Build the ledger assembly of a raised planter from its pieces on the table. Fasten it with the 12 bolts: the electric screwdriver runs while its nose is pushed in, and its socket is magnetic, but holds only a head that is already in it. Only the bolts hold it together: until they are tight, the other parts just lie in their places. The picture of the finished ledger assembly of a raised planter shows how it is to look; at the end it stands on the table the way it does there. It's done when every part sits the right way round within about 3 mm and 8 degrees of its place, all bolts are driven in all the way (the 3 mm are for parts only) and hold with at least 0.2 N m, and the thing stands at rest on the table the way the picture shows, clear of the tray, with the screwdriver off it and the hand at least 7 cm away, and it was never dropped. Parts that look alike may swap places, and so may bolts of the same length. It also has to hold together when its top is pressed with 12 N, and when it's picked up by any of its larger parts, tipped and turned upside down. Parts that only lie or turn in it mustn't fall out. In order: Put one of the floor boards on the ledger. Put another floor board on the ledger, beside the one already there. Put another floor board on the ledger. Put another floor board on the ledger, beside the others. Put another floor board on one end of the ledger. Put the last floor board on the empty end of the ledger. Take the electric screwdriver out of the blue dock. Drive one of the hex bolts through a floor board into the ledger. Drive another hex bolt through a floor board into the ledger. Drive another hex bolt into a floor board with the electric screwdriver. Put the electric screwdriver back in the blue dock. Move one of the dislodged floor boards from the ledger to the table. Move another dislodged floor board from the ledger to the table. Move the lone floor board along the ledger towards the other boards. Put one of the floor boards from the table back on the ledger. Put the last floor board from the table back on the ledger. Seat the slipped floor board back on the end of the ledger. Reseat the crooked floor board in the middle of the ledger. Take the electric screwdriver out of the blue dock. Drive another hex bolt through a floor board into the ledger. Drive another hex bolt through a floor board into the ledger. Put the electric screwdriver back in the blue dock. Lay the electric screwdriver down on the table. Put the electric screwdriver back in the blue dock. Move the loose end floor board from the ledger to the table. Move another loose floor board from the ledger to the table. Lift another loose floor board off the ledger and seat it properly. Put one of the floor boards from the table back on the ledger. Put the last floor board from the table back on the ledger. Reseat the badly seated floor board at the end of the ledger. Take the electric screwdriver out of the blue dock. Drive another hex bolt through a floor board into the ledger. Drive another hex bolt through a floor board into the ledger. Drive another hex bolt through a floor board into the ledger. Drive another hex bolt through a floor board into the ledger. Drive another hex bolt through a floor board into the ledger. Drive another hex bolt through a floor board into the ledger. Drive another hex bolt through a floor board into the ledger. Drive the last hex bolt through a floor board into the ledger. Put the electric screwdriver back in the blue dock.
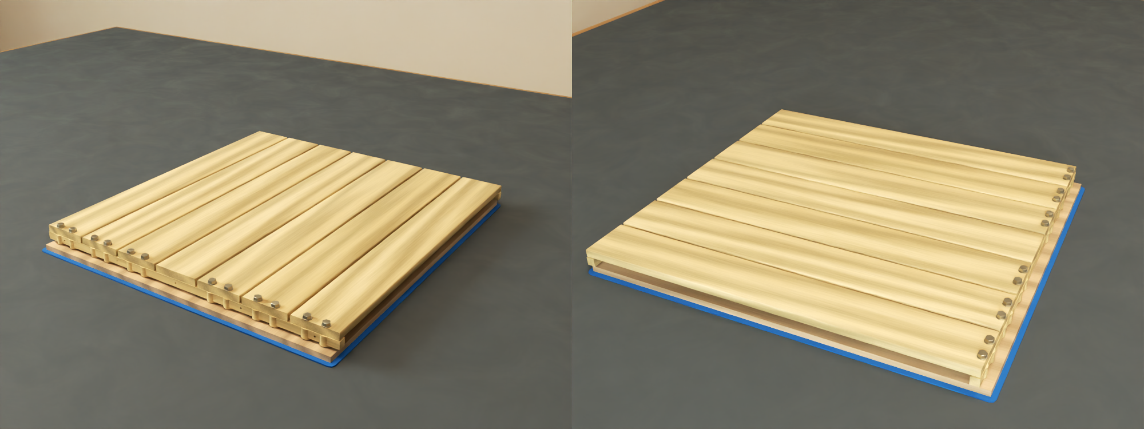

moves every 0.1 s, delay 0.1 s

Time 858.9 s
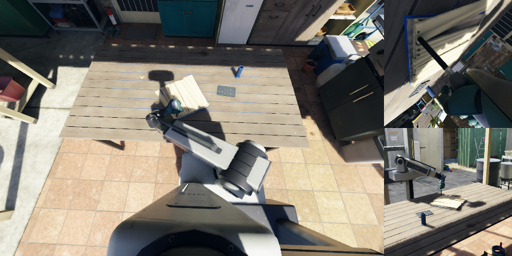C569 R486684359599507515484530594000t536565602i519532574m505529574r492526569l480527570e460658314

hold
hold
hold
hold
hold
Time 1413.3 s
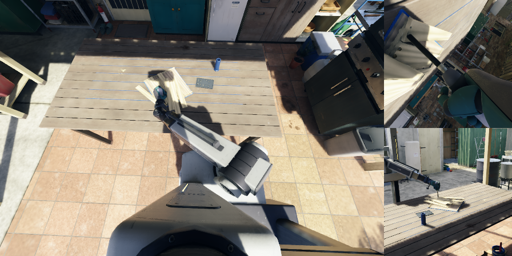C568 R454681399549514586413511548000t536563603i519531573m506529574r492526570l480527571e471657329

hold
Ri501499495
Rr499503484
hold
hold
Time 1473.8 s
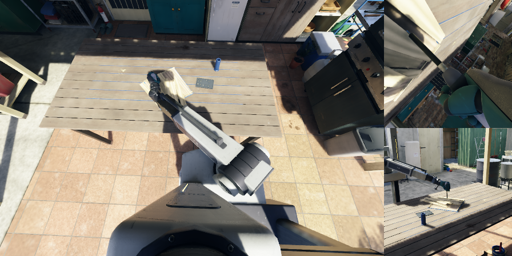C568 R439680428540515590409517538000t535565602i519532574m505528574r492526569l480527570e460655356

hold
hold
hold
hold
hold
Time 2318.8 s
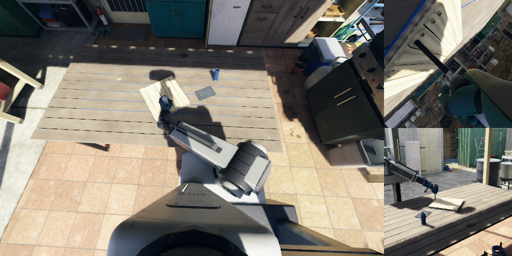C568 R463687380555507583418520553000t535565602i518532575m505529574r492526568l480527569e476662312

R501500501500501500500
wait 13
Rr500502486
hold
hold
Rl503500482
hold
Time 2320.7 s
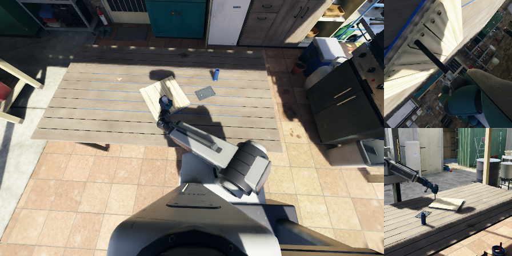C568 R463687380556507583418520554000t535565602i518532575m505529574r492526568l480527569e475662312

hold
hold
hold
hold
hold
Rl502500483
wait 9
Rt499503499
hold
hold
hold
hold
hold
Rt498502498
hold
hold
hold
hold
hold
hold
Rt499502500
R501499501
R501498501
R501497501r499502486
R501496501500500500500
R501496501
R501495501
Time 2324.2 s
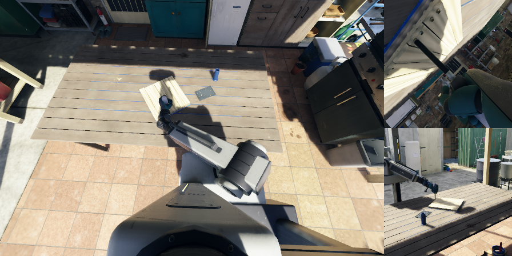C568 R463685380556506583418520554000t535565602i518532575m505529574r491526568l480527569e475661312

R501495501t499502498
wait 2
Rt499502499
Rr500502486
hold
R500500502 B499499500
R498500505 B497497500
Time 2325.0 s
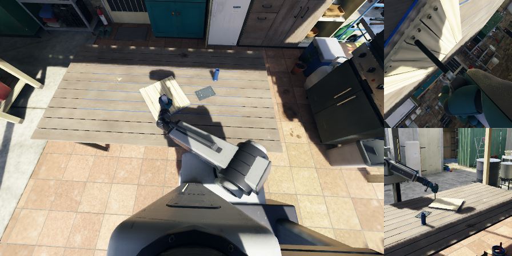C568 R463685380556506583418520554000t535565602i518532575m505529574r492526568l480527569e475660312

R496499507 B494495500
R495499509 B492494500
R493499510 B491492500
R492499511l503500482 B490491500
R493499511 B490492500
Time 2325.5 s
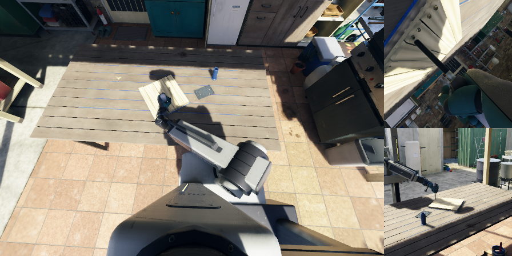C569 R465684383556506582419520554000t535565602i518532575m505529574r492526568l480527569e477660313

R494500510 B490493500
R495500508 B492493500
R497500506 B495495500
R499500504 B497498500
Rl502500483
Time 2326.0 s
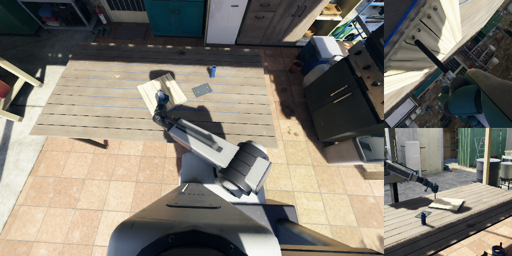C569 R464689388556506583418520554000t535565602i518532575m505529574r492526568l481527569e476665319

hold
hold
hold
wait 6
R501500501500500500500
R501501500r499502486
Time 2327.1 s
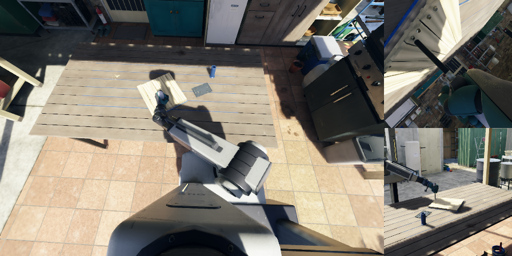C569 R464689388556506583418520554000t535565602i518532575m505529574r492526568l480527569e476665318

R501501499
hold
Rl502500483
hold
hold
Rt498502499
hold
Rr500502486
hold
hold
hold
Rt499502499
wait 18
Rl503500482
hold
hold
hold
hold
hold
Rl502500483
hold
hold
hold
hold
hold
hold
hold
R502501501499500500500
R502502501
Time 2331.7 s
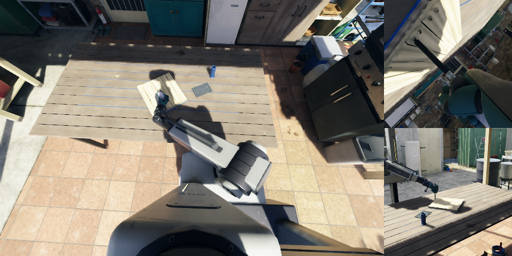C569 R464689387556505583418520554000t535565602i518532575m505529574r492526568l480527569e476666318

R501502500
hold
hold
hold
hold
hold
Rt499502499
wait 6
R501500501
hold
R502500502
R502501502
hold
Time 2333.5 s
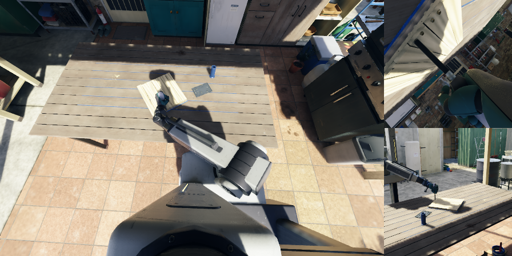C569 R464690387556505583418520554000t535565602i518532575m505529574r492526568l480527569e476666318

R501500501500500500500
R501500501500500500500l502500483
hold
hold
hold
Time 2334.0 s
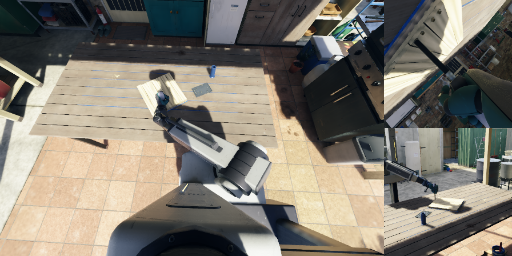C569 R464690388556506583418520554000t535565602i518532575m505529574r492526568l480527569e476666318

hold
hold
Rt499503499
hold
R501499500
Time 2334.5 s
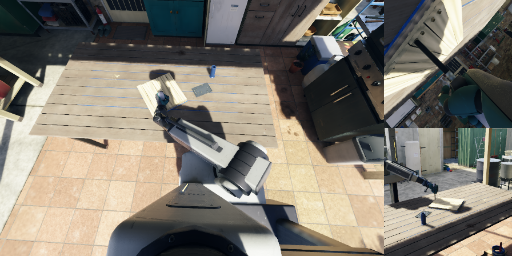C569 R464690388556506583418520554000t535565602i518532575m505529574r492526568l480527569e476666318

hold
hold
Rt499502498
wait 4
R500500501
hold
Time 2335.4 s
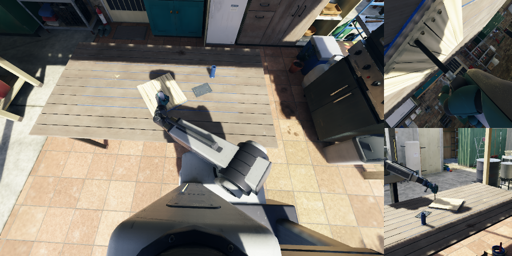C569 R464690387556505583418520554000t536566601i518532575m505529574r492526568l480527569e476666318

R501500500499502501500
R501501499499504501500
R502501499499505500500
R502501499500504500500l503500482
R502501500500503500500
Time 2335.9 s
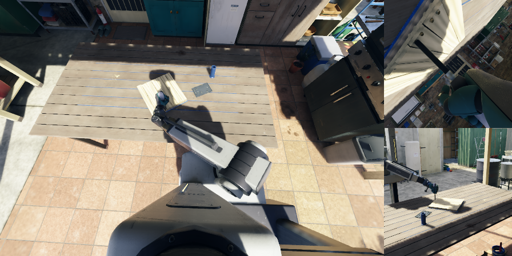C569 R465690387561506579422520559000t536566601i518532575m505529574r492526568l480527569e474666318

R501500501500501500500t499502500
R501500501500498500500
R500500502500496500500
R500500503500495500500t499502499
R499500503500495500500l502500483
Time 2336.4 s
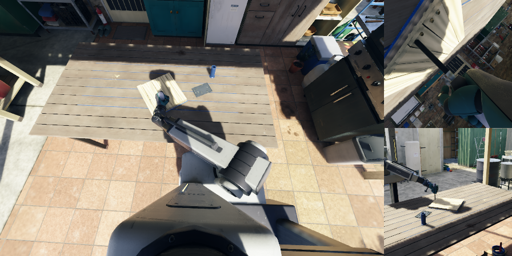C569 R464690387558506581419520556000t536565602i518532575m505529574r492526568l480527569e475666318

R499500502500495500500
R499500502500495500500
R499500501500495500500
R499500501500496500500
Rt498502498r500502485
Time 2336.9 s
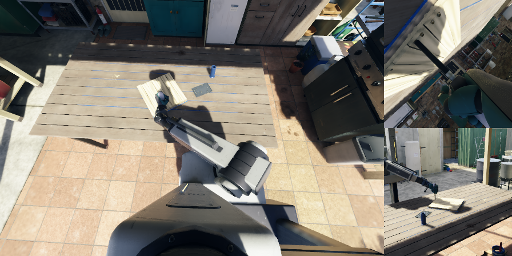C569 R463690388551506586415521548000t536565602i518532575m505529574r492526568l480527569e478666318

R501500501
R503500501500502500500
R503500500500504500500t499502499
R502500500500505500500
R502500501500504500500
